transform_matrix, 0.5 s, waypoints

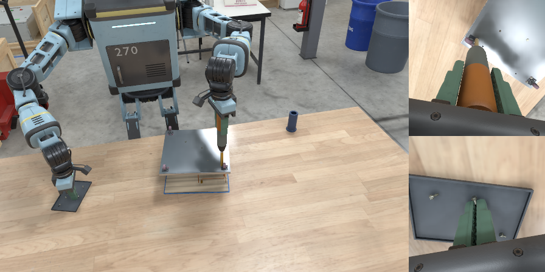R 549 -311 15, 0 0 -100, 100 4 0, 2. L 620 241 289, 0 -1 -100, -98 -19 0, 34. Base. Camera 1445 56 927, -77 12 -62, 18 98 -4
right matrix: -0.039 0.999 0.000 0.549 0.999 0.039 0.000 -0.311 0.000 0.000 -1.000 0.015; gripper: 0.002
left matrix: 0.189 -0.982 0.000 0.620 -0.982 -0.189 -0.008 0.241 0.008 0.001 -1.000 0.289; gripper: 0.034
base: 0.000 0.000 0.000

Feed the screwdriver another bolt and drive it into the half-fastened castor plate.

right matrix: -0.039 0.999 -0.001 0.550 0.999 0.039 0.000 -0.311 0.000 -0.001 -1.000 0.014; gripper: 0.000
left matrix: 0.189 -0.982 -0.001 0.620 -0.982 -0.189 -0.005 0.241 0.005 0.002 -1.000 0.284; gripper: 0.001
